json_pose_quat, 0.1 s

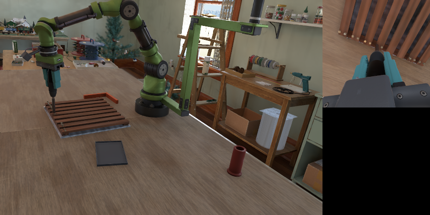R 446 -30 150, -10 -7 -99, -59 81 0, 31. Camera 584 1042 476, -49 -80 -36, -87 48 11
{"arm": {"position": [0.446, -0.030, 0.150], "rotation": [0.058, 0.311, -0.948, 0.018], "gripper": 0.031}}

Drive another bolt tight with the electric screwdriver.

{"arm": {"position": [0.446, -0.030, 0.146], "rotation": [0.057, 0.311, -0.948, 0.019], "gripper": 0.000}}
